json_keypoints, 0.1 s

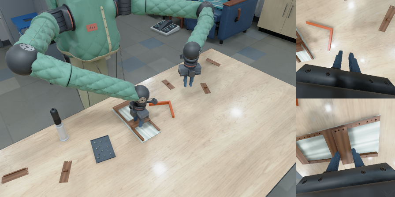R 711 -123 806, -13 -4 -99, 99 -4 -13, 38. L 758 195 933, 0 -1 -100, 50 87 -1, 21. Base. Camera 1422 -590 1693, -61 46 -65, 62 78 -2
{"right": {"points": [725.7, -118.7, 924.5, 681.9, -122.0, 809.1, 739.1, -124.2, 801.9]}, "left": {"points": [757.9, 195.8, 1053.0, 768.0, 212.1, 932.8, 747.7, 177.0, 933.2]}, "base": [0.0, 0.0, 0.000]}

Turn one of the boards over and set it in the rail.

{"right": {"points": [725.3, -118.3, 923.1, 683.1, -121.7, 807.6, 737.2, -123.8, 800.7]}, "left": {"points": [758.1, 195.4, 1053.1, 768.2, 211.7, 932.9, 748.0, 176.6, 933.3]}}
